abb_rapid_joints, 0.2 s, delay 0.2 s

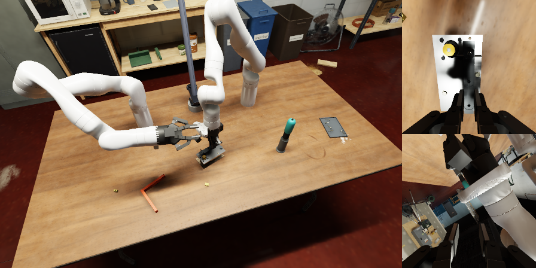R joints -49 55 -60 115 -52 46 -78, 452 -104 290, 2 99 -17, -84 11 53, 31. L joints 65 38 28 100 -23 48 -133, 383 -7 91, 0 0 -100, -95 -31 0, 14. Camera 1001 -186 923, -64 13 -76, 26 96 -5
T_ROB_R: MoveAbsJ [-49.4,54.9,-59.8,115.3,-52.2,46.4,-78.4], vmax, fine, tool0;
T_ROB_R: g_MoveTo 31.5;
T_ROB_L: MoveAbsJ [64.5,38.2,28.4,100.3,-23.4,47.7,-133.4], vmax, fine, tool0;
T_ROB_L: g_MoveTo 13.8;

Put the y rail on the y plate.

T_ROB_L: MoveAbsJ [64.4,38.4,28.2,100.6,-23.7,47.1,-133.1], vmax, fine, tool0;
T_ROB_L: g_MoveTo 0.4;
